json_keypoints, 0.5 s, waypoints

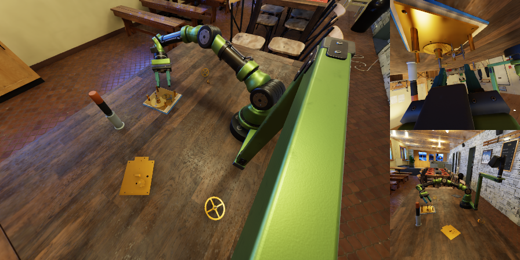R 470 49 96, -53 62 -57, -77 -64 1, 44. Camera 19 441 534, 30 -46 -83, -84 -55 0
{"arm": {"points": [533.7, -26.3, 164.6, 494.7, 69.2, 95.4, 445.5, 27.8, 95.9]}}

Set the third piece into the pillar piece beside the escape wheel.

{"arm": {"points": [534.6, -28.3, 184.9, 495.4, 67.1, 115.7, 446.3, 25.6, 116.1]}}
